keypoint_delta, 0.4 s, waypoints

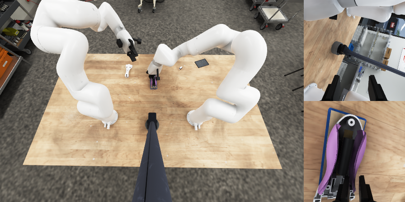R -3 729 517, -29 95 -8, -92 -30 -26, 14. L -118 500 508, 49 34 -81, 36 -92 -16, 44. Camera 782, 0 93 36, 100 0 0

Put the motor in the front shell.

R505480500496499499504501501 L500501500500498501499498500
